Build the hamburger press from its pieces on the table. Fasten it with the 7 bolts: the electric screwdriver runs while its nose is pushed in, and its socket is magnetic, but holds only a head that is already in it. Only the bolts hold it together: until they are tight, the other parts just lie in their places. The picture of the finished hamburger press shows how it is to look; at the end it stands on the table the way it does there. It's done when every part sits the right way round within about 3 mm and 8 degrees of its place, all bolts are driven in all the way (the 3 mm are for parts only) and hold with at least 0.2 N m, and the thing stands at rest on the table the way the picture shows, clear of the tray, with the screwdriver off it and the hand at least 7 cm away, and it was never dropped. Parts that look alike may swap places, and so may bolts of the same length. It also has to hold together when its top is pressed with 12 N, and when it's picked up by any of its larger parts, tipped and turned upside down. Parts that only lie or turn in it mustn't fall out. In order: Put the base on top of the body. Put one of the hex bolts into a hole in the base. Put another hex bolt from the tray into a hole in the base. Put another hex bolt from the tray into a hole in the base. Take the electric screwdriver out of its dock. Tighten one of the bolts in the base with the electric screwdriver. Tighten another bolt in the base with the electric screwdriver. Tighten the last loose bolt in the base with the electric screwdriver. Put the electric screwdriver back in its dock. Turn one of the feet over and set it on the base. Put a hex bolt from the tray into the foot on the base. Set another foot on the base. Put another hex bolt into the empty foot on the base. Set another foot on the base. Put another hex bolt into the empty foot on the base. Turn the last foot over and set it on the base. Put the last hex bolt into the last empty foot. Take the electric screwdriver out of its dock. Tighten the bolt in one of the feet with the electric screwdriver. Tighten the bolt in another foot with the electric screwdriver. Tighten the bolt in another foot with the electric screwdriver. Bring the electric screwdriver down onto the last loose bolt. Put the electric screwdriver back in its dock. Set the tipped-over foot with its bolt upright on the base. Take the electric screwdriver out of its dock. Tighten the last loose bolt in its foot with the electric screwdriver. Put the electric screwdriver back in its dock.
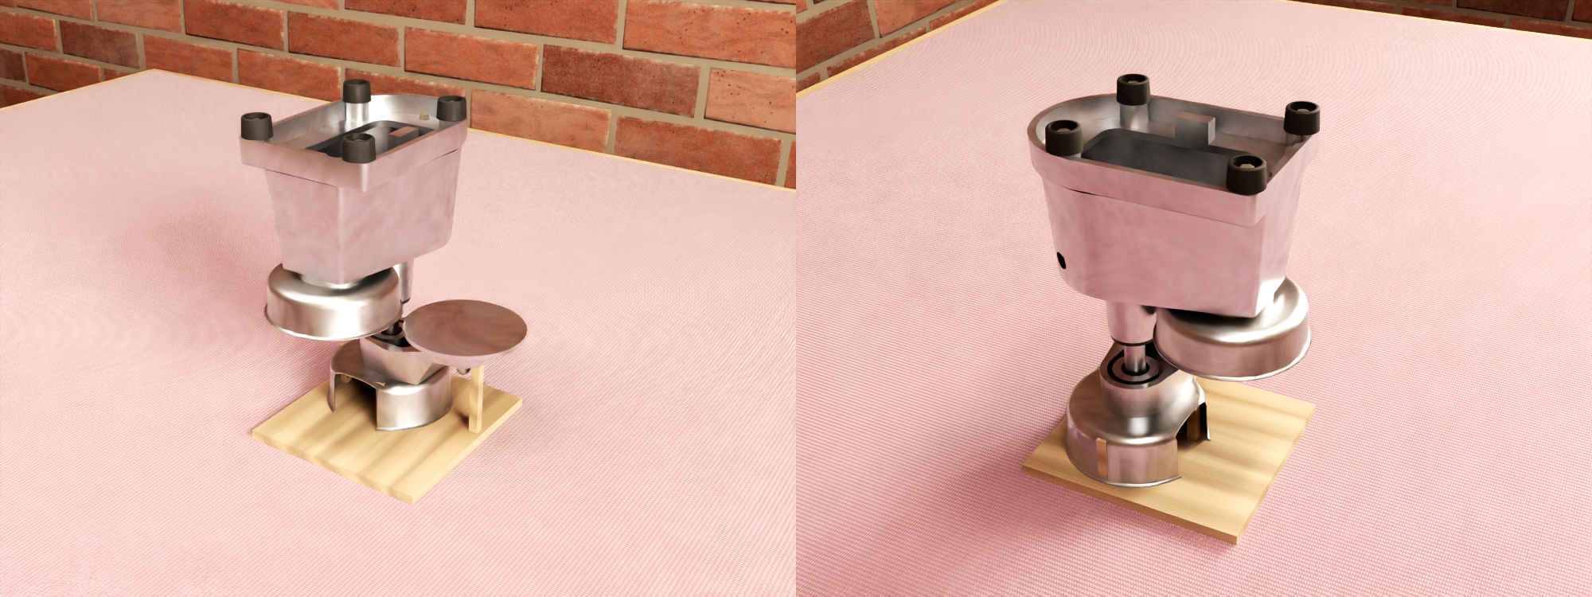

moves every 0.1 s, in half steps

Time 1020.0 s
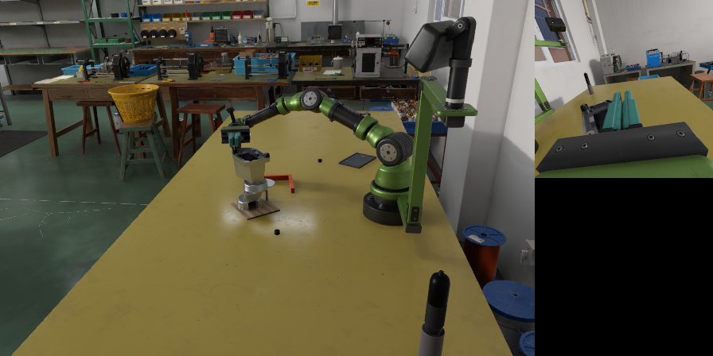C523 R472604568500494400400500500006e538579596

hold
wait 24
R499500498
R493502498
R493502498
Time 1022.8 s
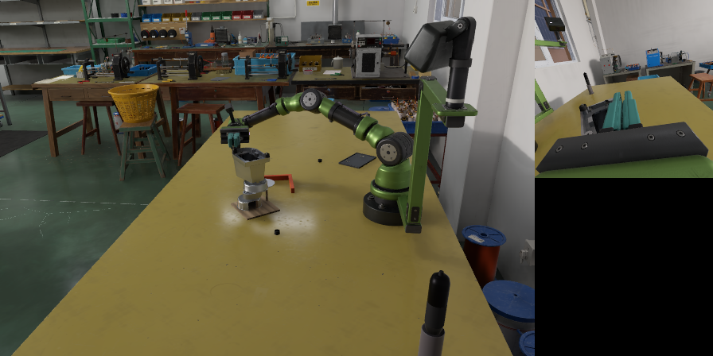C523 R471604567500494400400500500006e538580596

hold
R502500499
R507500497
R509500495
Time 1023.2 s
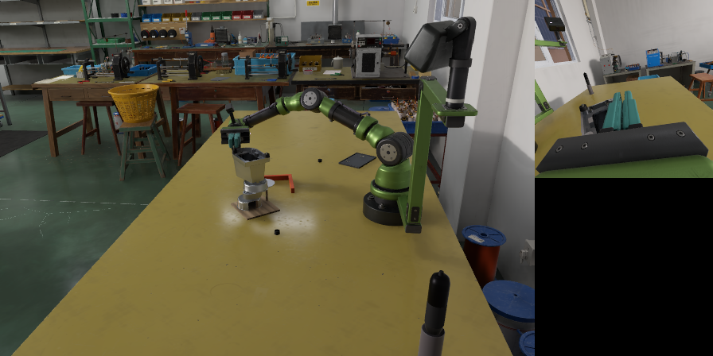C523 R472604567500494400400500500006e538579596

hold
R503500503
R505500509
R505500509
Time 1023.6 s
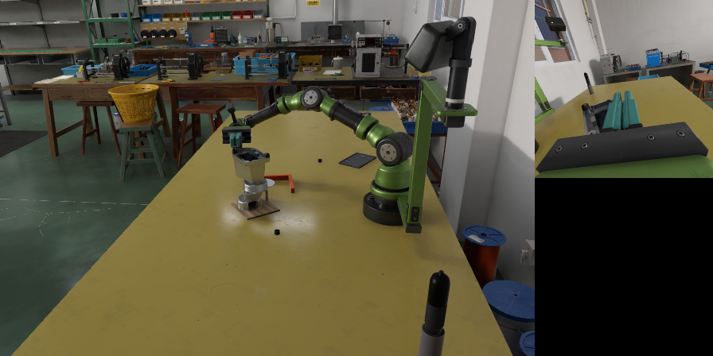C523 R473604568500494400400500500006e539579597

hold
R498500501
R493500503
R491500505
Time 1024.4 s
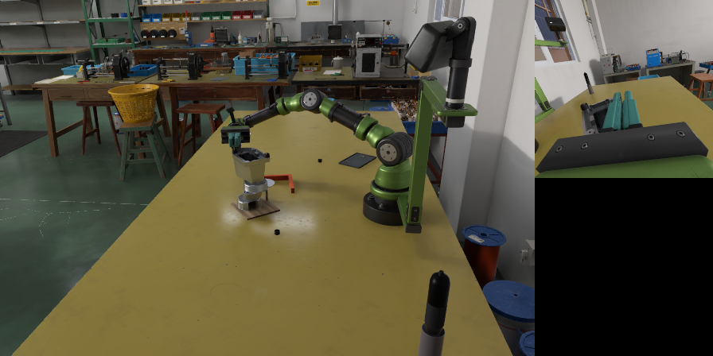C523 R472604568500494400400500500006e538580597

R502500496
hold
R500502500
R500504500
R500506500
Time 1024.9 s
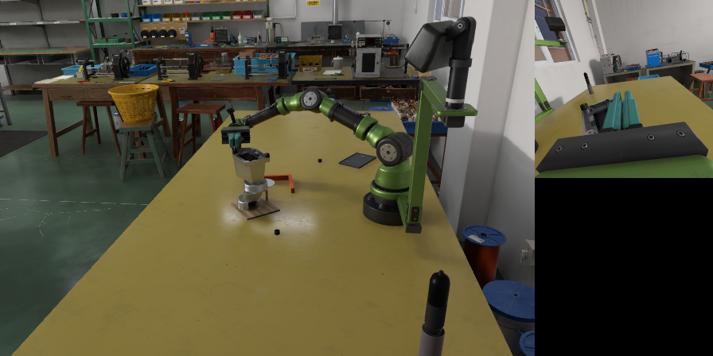C523 R472604568500494400400500500006e538580597

R500506500
R500506500
hold
R500502500
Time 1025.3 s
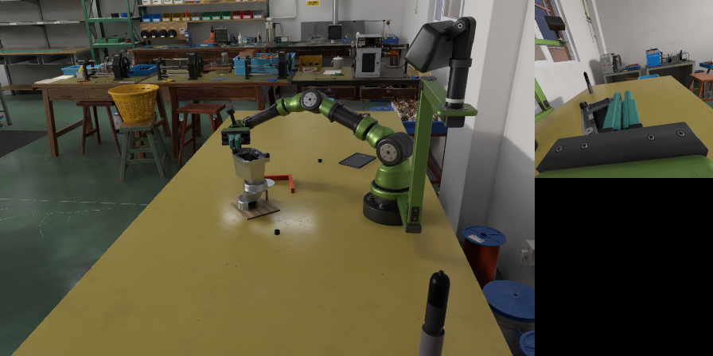C523 R472605568500494400400500500006e538580597

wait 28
R500502500
hold
hold
R500500500500500500514
R500500500500500500507
hold
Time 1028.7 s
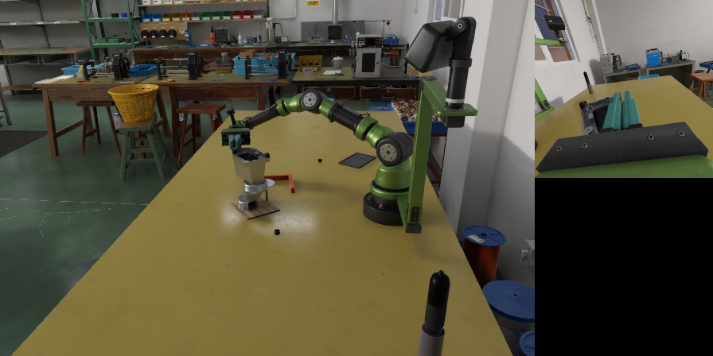C523 R472606568500494400400500500006e538580597

hold
hold
hold
hold
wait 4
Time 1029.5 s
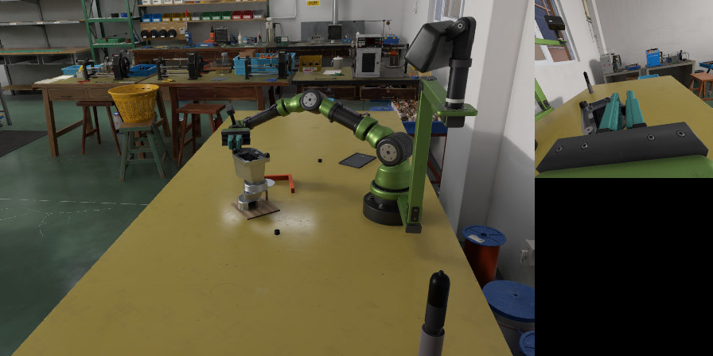C523 R472606568500494400400500500013e538580597

Re505504509
hold
hold
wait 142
R500498500
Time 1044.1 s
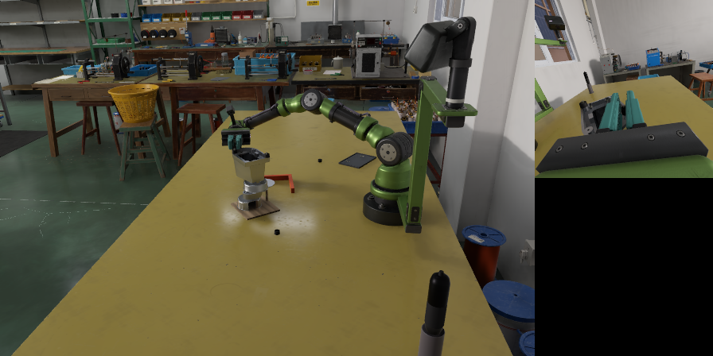C523 R472606568500494400400500500013e539581598

R500494500
R500490500
R500486500
R500480497501500502500
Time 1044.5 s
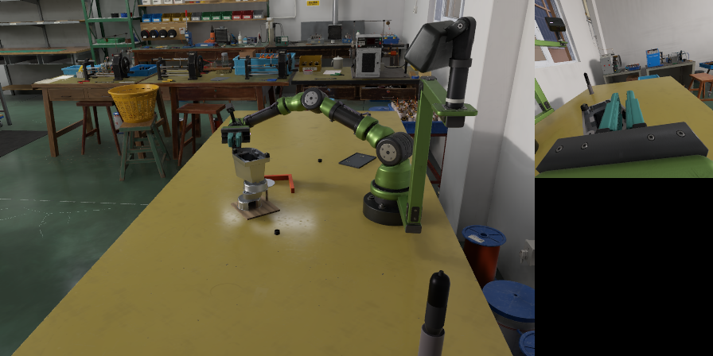C523 R472603568500494400400500500013e539580598

R500474487505498506500
R503470475509496511500
R505470462512492518527
R508472452517488525500
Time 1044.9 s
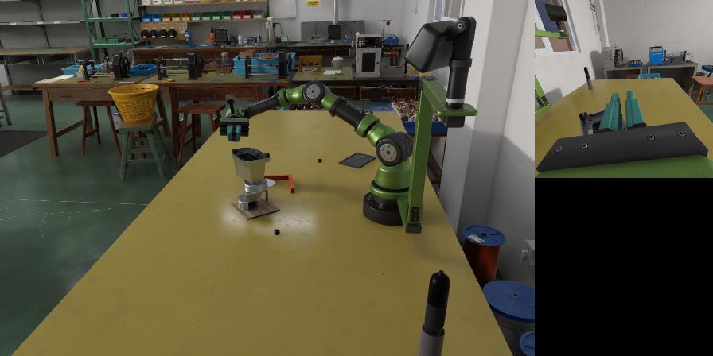C523 R472597563504501400400491496013e540574595

R512472442521484532500
R514472432524482540500
R517478429528478544500
R521486434528474547500
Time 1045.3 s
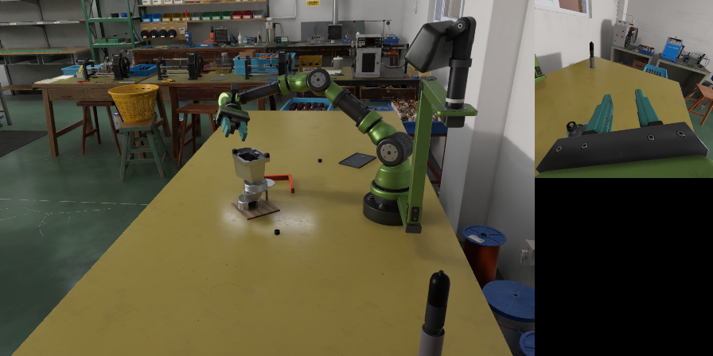C523 R476591546516525404411462475040e541563587

R525494441525472547500
R525500449524470545500
R528506455522468546500
R528512462521466545500
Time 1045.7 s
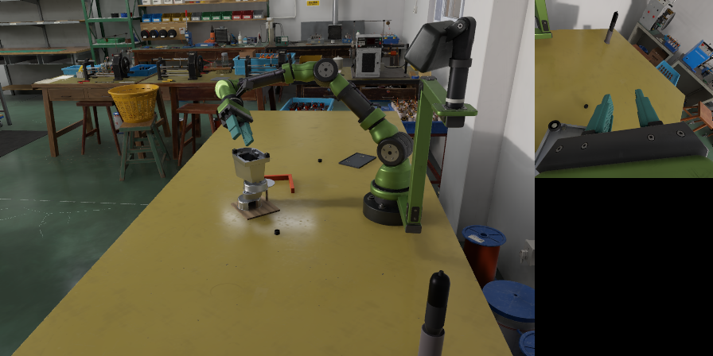C523 R481592536523546414434443452040e545555580

R526518466520464543500
R527524470517462543500
R527530476517460543500
R526536481516460541500
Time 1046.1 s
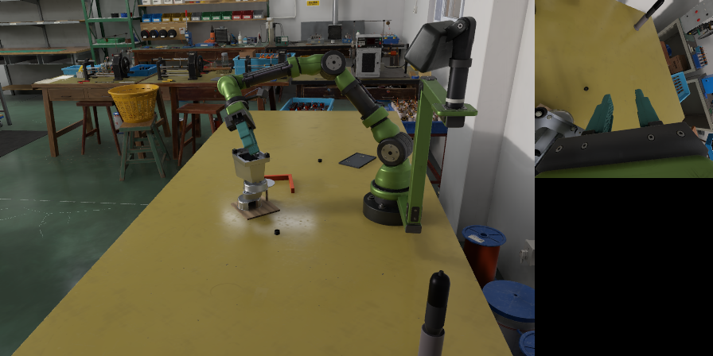C523 R488598529527568432479435427040e549549574

R526540484514458540500
R527542489514458540500
R524546491513456538500
R522552492515454537500
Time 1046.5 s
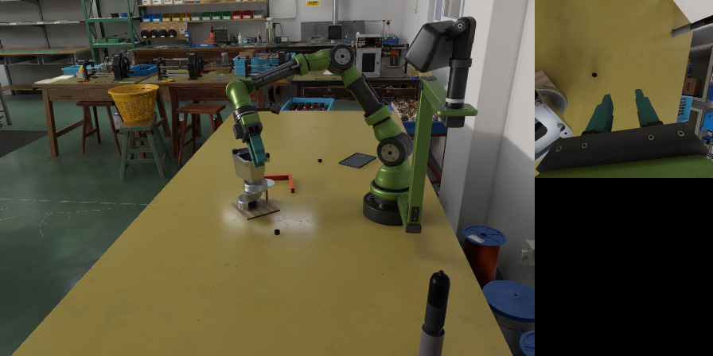C523 R493608526525582448523443421040e553544571

R521558494513454536500
R519564498510454535500
R517568499512452534500
R519572498512450534500
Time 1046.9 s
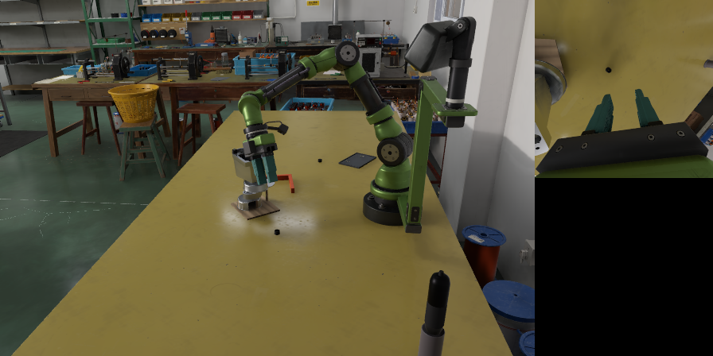C523 R498623525517592464564462433040e556542569

R517578496511450532500
R516584497512450531500
R514584499511452530500
R511578501511456527500
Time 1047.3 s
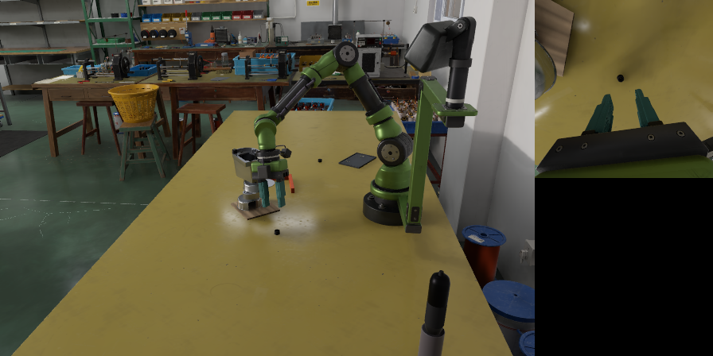C523 R501641525506597477591485461040e555542568

R510568502509462524500
R507558502507470518500e483512504
R506542501506478513500
R504526499503486507500
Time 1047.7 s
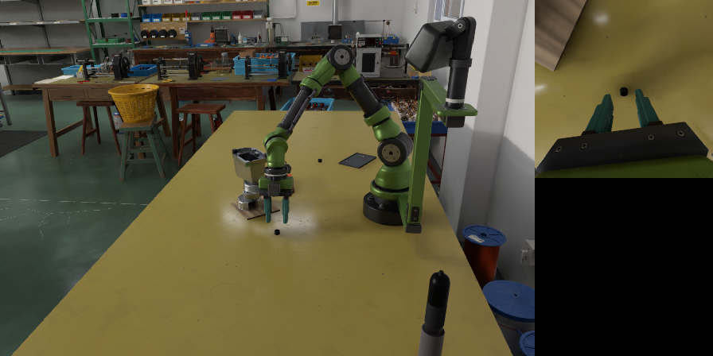C523 R503653525498598482598498481040e552544568

R501514502501492504500
R501506502501498502500
hold
hold
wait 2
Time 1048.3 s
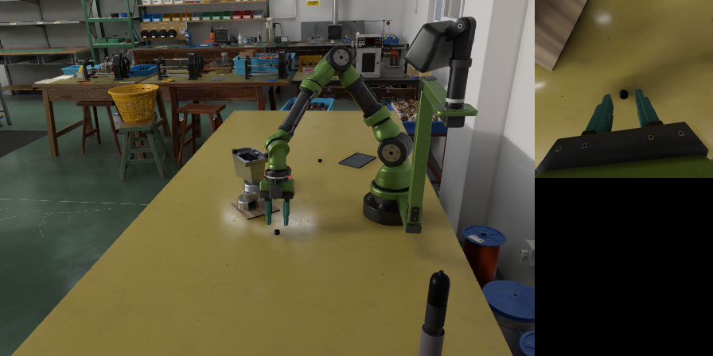C523 R503654525497598483599500483040e551544568

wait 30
R500500500500500500488
R499500498
R499502496
R498506491
R497510487
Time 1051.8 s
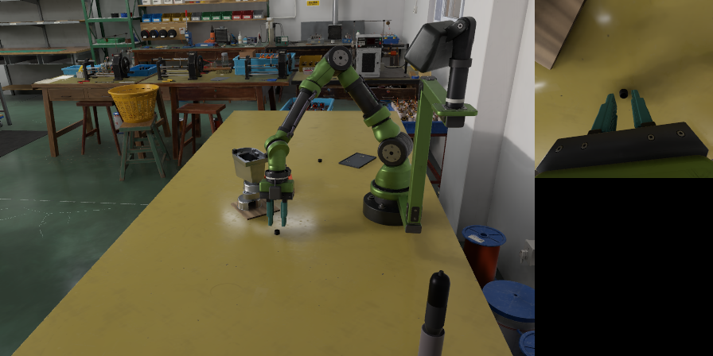C523 R503654525497598483599500483028e550545568

R497512487
R497514490
R498514494
R499514496
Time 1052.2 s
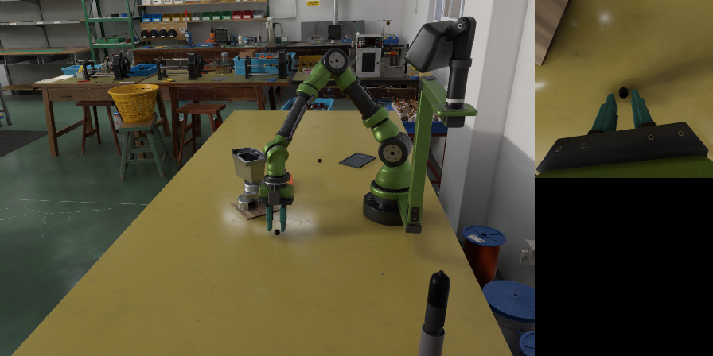C523 R502658522497598483599500483028e547547566

R500514497
R500512500
R500510500
hold
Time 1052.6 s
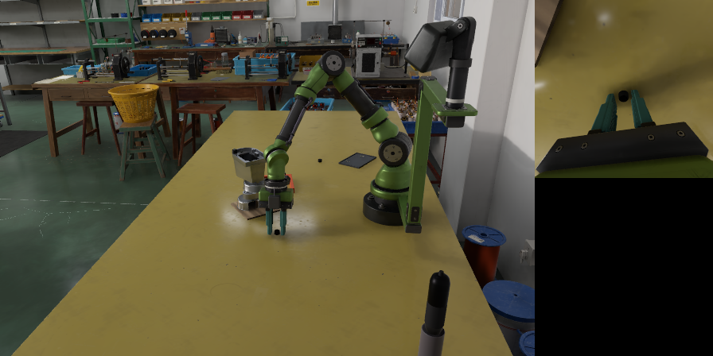C523 R502660522497598483599500483028e546548566

R500502500
hold
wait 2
Re501496489
hold
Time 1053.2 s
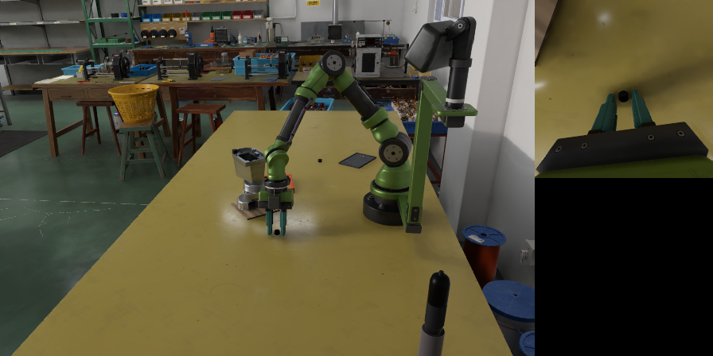C523 R502660522497598483599500483028e546547565

hold
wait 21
R500498500
hold
R500496500
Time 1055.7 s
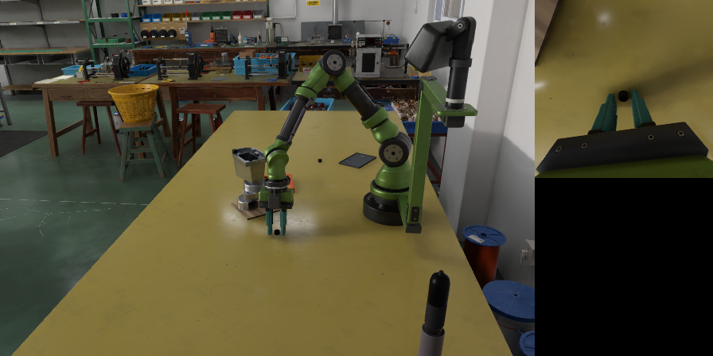C523 R502660522497598483599500483028e546547564

hold
R500500500500498500472
hold
hold
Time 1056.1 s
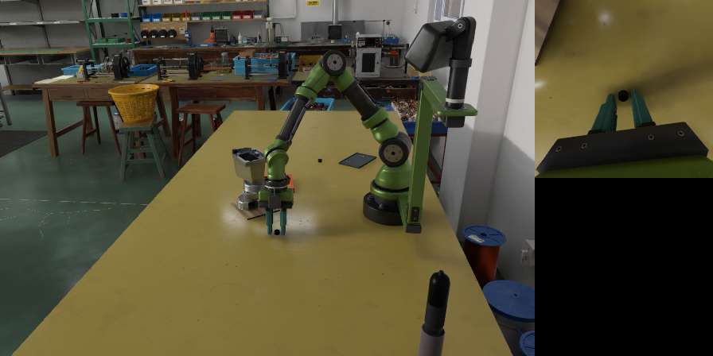C523 R502660522498598483599500484028e546547564

hold
hold
hold
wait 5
Re504494489
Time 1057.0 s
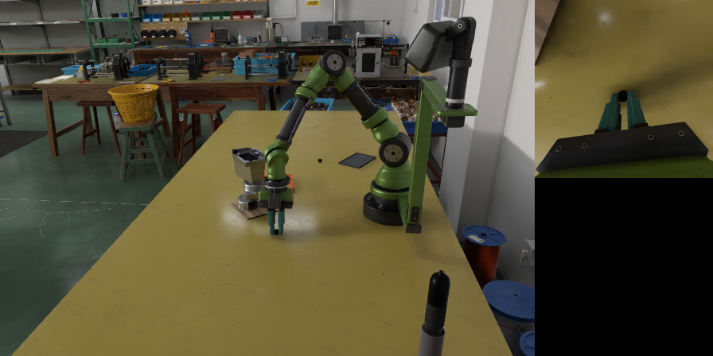C523 R502660522498598483599500484016e546547564

hold
hold
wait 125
R500498500
R500496500
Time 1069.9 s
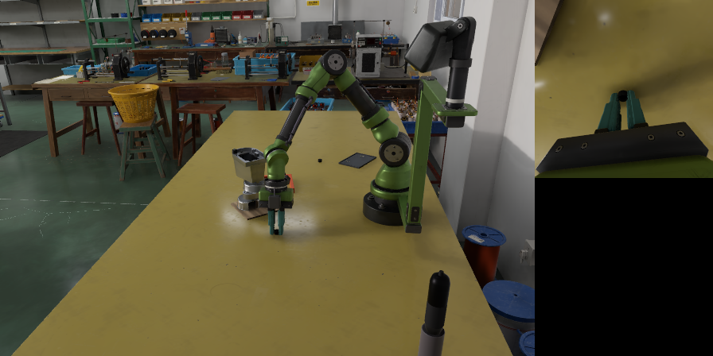C523 R502660522498598483599500484016e546546563

R500494500
R500490500
R498482501
R498468504
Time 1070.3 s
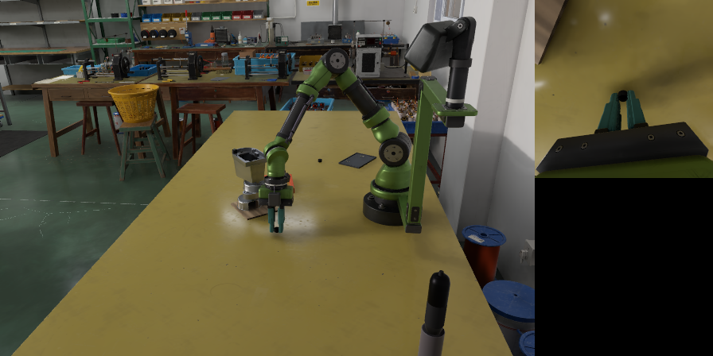C523 R502657522497598483599500484016e548545563

R495456507
R491444508
R487434513
R487424516
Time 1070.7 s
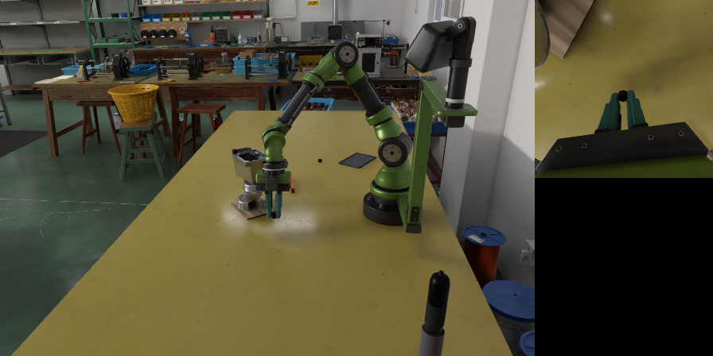C523 R500645524497598483599500484016e555541564

R485416517
R479414519
R476414524
R477414532
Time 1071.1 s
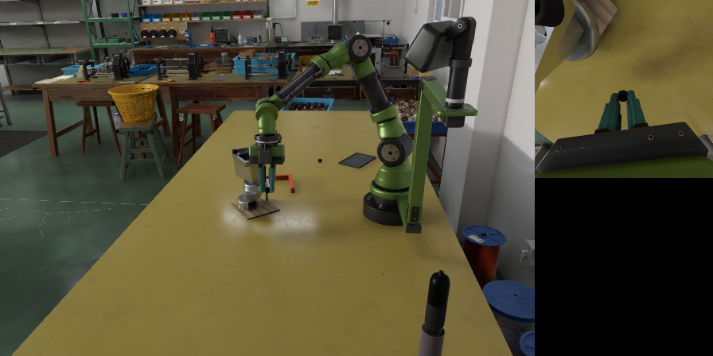C523 R496626528497598483599500484016e564536563

R475418536
R469428541
R464438545
R464452545
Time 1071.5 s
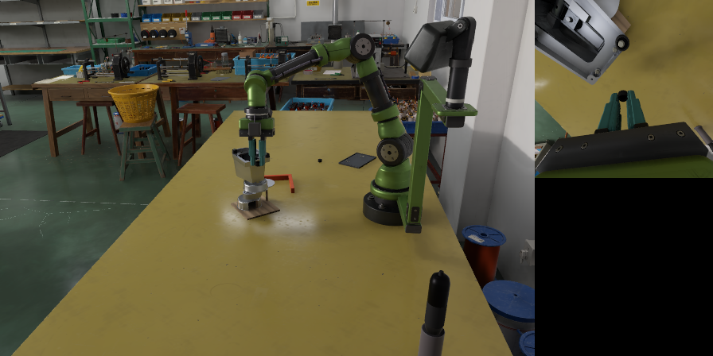C523 R489609537497598482599500484016e565536564

R467468542500502500500
R471482537
R475492530
R484500521
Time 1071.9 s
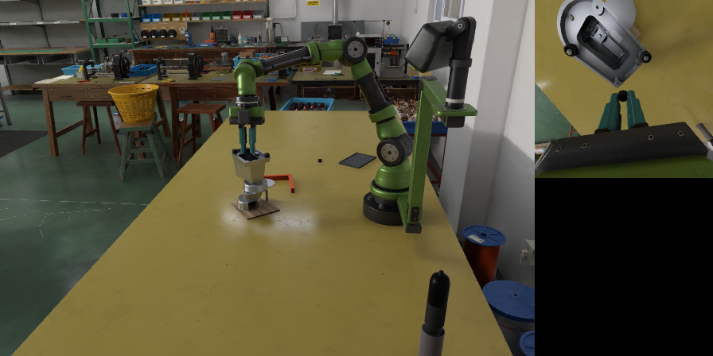C523 R483604545497598482599499483016e561539567

R490504513
R495504507
hold
hold
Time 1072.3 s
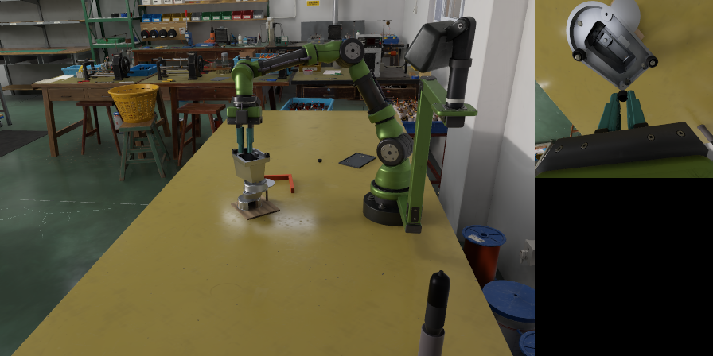C523 R482605547497598482599500483016e560539568

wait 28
R500502500
R500504497
R500510497
R500514497
